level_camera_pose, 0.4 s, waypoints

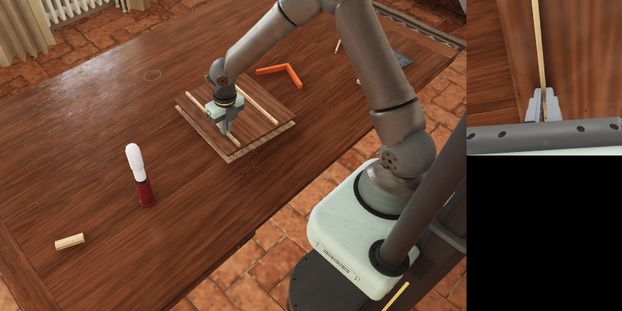R -26 906 850, 0 100 0, 80 0 60, 6. Base. Camera 963, 0 77 63, 100 0 0
R493726463500600500580500560006 B500500500

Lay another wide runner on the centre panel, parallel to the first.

R493726463500600500580500560021
